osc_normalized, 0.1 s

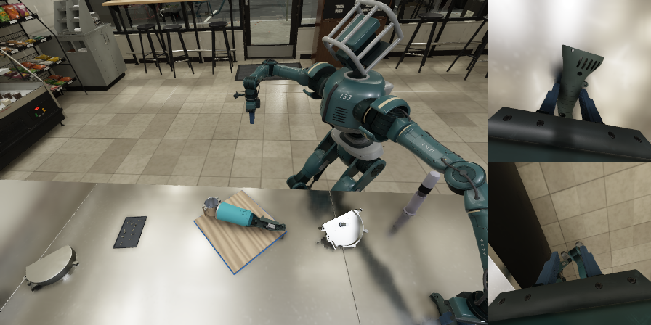R 399 -289 933, -1 0 -100, -49 -87 0, 40. L 218 777 775, 5 -3 -100, 86 -51 6, 38. Base. Camera 821 750 1618, -24 -71 -67, -93 37 -6

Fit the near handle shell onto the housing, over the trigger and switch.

[0.000, 0.000, 0.000, 0.000, 0.000, 0.000, 0.27, 0.001, 0.000, 0.010, 0.000, 0.000, 0.000, 1.00, 0.000, 0.000, 0.000]
